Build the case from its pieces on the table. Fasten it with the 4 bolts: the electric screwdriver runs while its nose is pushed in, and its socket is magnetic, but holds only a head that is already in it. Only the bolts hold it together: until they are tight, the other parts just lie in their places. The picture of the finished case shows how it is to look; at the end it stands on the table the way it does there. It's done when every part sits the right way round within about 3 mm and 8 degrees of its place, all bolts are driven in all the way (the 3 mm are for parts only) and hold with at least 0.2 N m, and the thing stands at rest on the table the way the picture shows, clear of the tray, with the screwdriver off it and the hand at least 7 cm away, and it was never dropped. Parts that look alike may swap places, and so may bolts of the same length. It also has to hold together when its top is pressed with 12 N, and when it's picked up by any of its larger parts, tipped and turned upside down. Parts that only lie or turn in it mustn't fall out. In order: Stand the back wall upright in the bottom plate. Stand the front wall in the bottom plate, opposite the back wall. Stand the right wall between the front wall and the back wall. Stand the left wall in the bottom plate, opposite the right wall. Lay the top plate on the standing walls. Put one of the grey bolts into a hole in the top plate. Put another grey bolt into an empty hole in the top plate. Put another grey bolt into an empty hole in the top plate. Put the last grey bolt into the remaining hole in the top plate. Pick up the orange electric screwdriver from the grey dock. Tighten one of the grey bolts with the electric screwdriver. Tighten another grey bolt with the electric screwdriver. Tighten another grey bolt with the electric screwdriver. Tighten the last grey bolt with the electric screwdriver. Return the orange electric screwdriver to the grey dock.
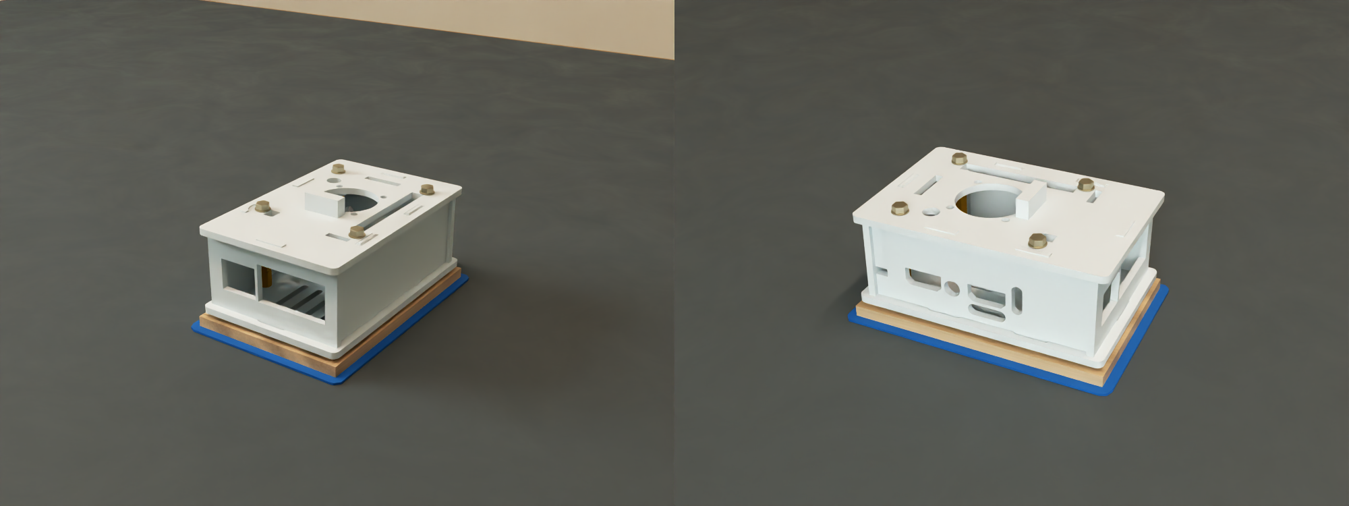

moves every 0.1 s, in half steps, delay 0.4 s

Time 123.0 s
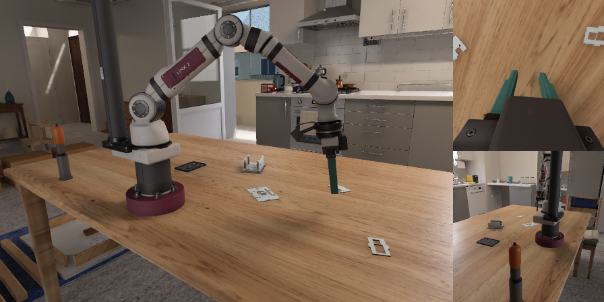C515 R571577442514599496472500404038

R537514408499500495500
R536516405499500495500
R534516406499500495500
R533516411
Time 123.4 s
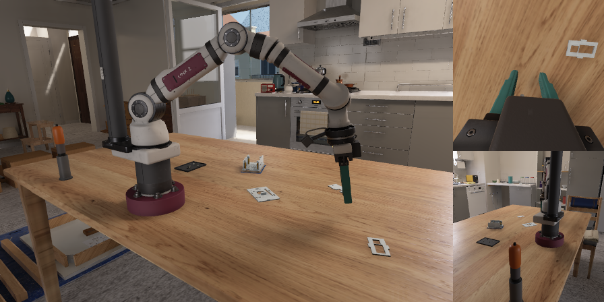C515 R576579430515599495472500404038

R529514422498500496500
R522512441498502496500
R515516462
R512526479498500496500
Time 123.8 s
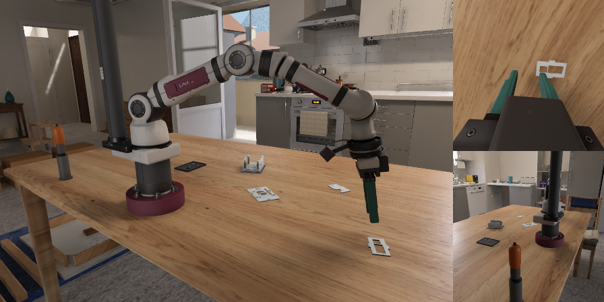C515 R584582411518598495472500404038

R508532491
R505532496
R501526498
R492518502
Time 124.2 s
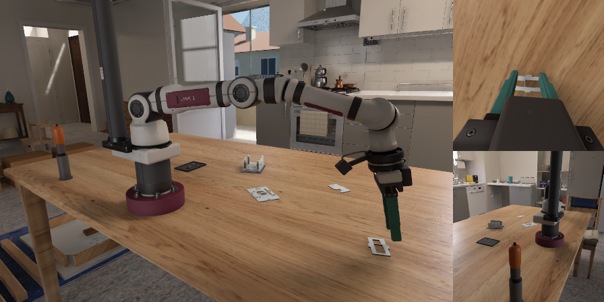C515 R588585398519598495472500404038

R484508504
R474502506
R468500507
R464500509
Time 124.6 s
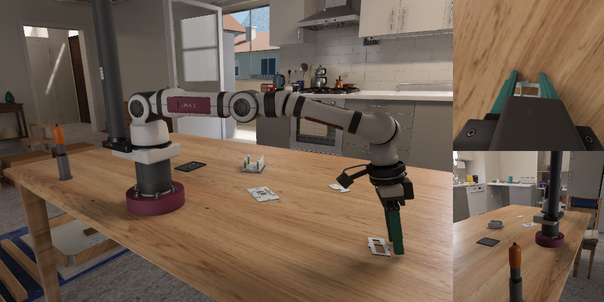C515 R588591397520598494472500404038

R464502509
R464502509
R465502512
R465502512
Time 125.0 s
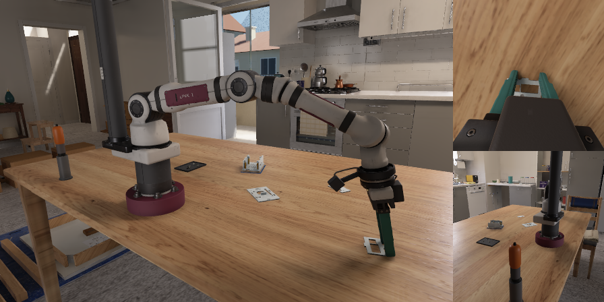C515 R584592398521598494472500404038

R465502512
R466502510
R467502509
R469502510
